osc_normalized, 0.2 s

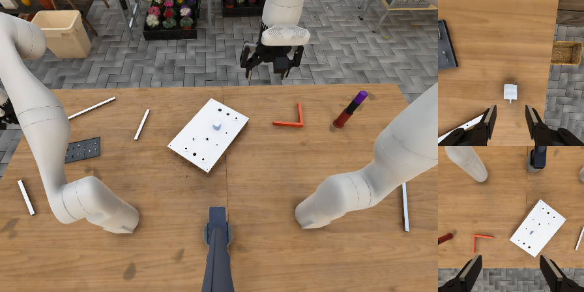R 350 -140 401, 0 0 -100, 0 100 0, 85. L 440 775 78, 0 0 -100, -6 100 0, 46. Camera -94 -2 808, 49 -1 -87, -2 -100 0

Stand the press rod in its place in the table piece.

[0.000, 0.000, 0.000, 0.000, 0.000, 0.000, -1.00, -0.011, 0.001, -0.051, 0.001, -0.001, -0.028, -0.09]
